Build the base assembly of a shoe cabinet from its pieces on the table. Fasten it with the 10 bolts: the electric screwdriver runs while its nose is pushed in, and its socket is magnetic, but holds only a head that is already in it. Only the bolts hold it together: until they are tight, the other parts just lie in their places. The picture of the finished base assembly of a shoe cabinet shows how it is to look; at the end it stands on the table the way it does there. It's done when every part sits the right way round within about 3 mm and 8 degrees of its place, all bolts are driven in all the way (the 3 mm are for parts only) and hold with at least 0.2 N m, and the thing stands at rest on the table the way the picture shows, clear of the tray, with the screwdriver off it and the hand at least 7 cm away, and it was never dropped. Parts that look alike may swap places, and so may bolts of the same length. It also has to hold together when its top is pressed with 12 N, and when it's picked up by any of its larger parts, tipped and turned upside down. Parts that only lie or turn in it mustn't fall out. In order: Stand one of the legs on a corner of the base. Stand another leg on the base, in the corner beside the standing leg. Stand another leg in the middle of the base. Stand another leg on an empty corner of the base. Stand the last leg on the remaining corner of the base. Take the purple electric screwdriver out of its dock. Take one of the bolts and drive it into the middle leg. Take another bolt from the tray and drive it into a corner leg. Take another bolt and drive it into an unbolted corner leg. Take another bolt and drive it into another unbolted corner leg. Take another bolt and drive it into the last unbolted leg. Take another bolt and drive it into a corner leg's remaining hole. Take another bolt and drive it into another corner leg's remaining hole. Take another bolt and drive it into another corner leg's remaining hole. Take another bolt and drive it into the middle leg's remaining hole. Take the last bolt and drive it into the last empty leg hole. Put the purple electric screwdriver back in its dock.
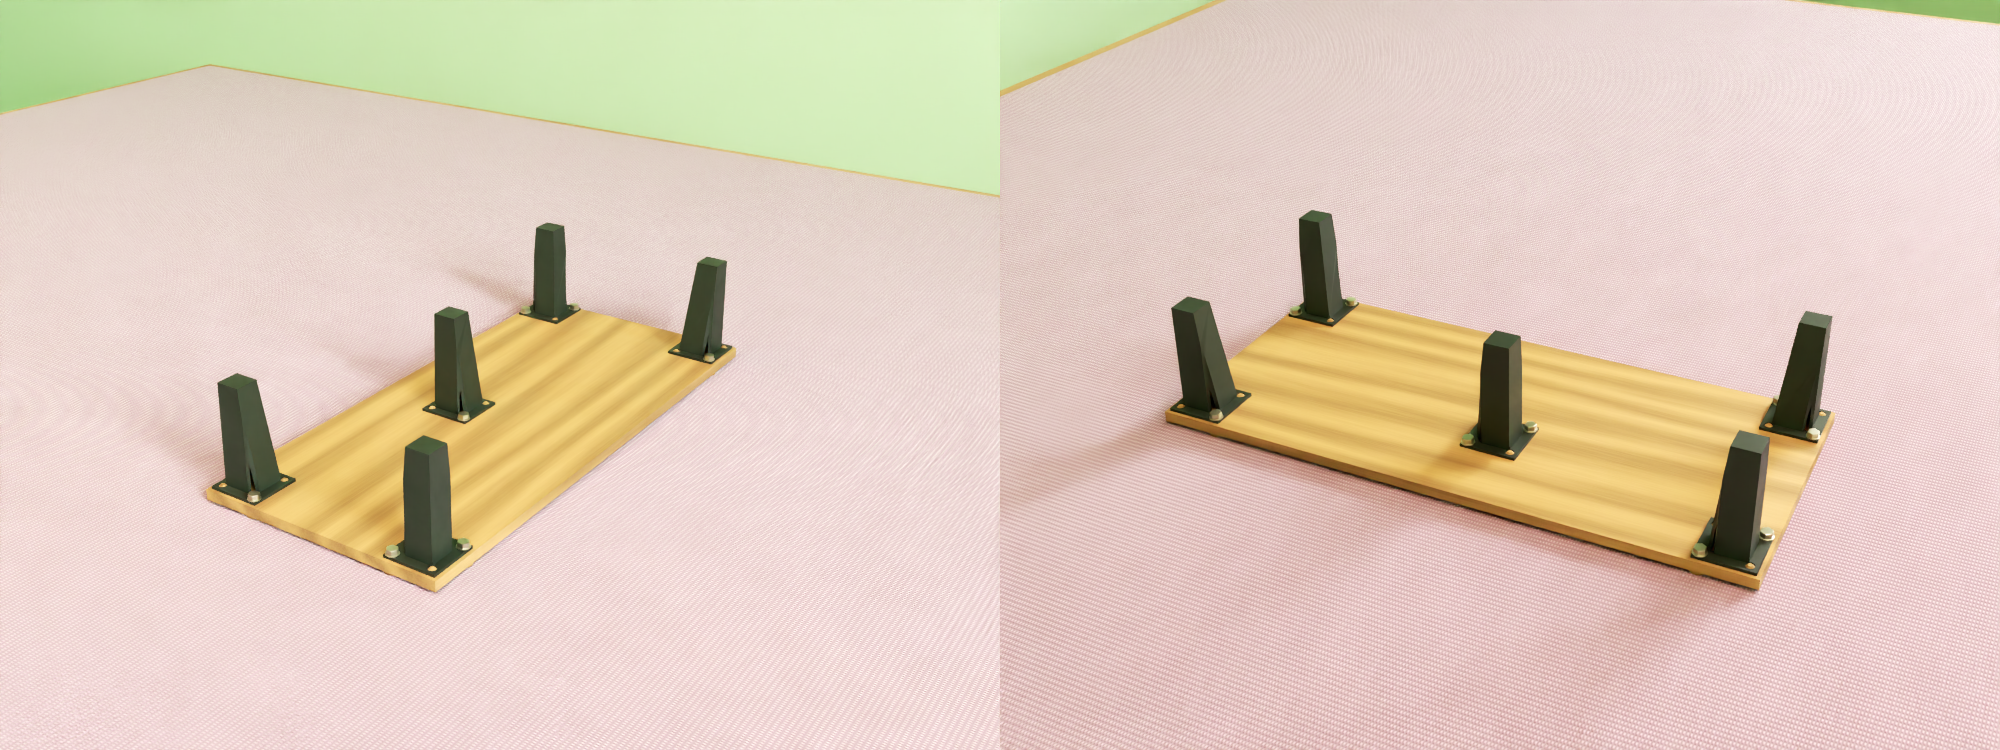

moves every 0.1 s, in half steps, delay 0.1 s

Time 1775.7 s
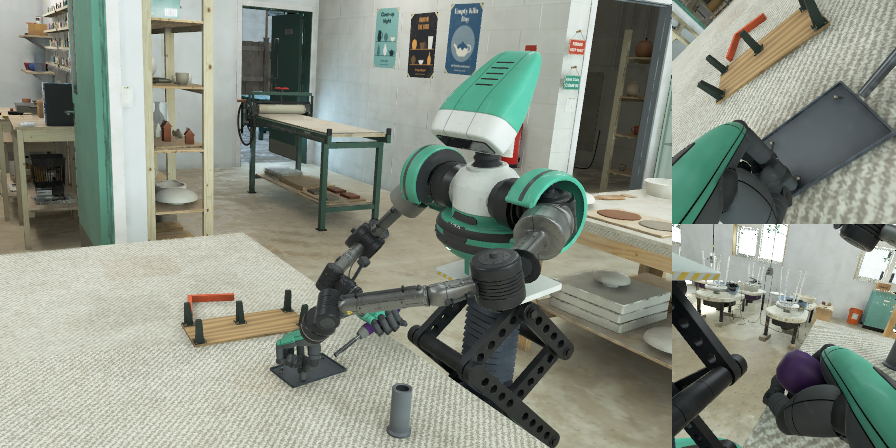C514 R549657607560580502551464422000t535563603i520535571m506536568r491533563l478532560e530626703 L491662558501600499562499421000t521456581i518452624m506457574r490460566l478461560e583590526

L502498512
L502500510
L502500508
L502500506
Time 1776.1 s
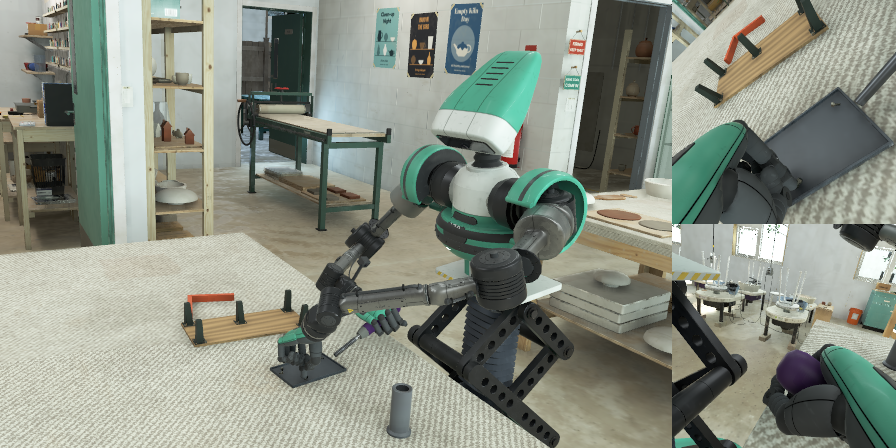C514 R549657607560580502551464422000t536563603i520535571m506536568r491533563l478531559e530626703 L492662560500600499562499421000t521456581i518452624m506457574r490460566l478461560e583590525

Rl500510489 L502498506
L502498506
hold
L500492500
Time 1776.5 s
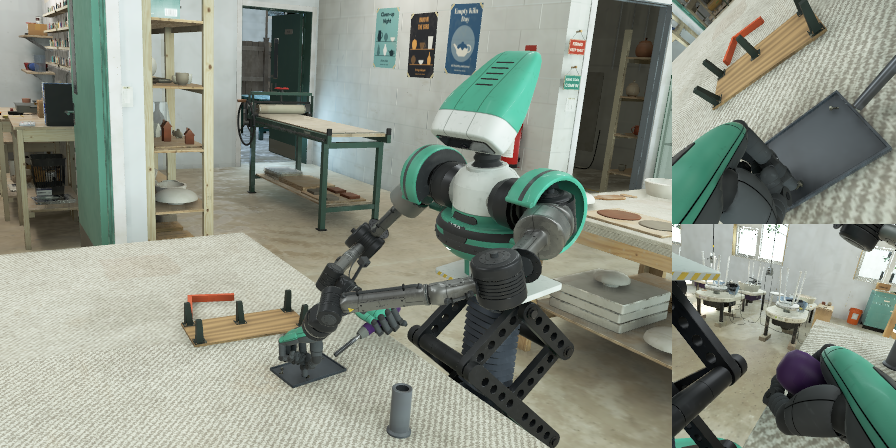C514 R549657607560580502551464422000t536563603i520535571m506536568r491533563l478531559e530626703 L492662561501600499562499421000t521456581i518452624m506457574r490460566l478461560e583590525

Ri501510484 L500482496
L498466488
L495452476e502474490
L493440468
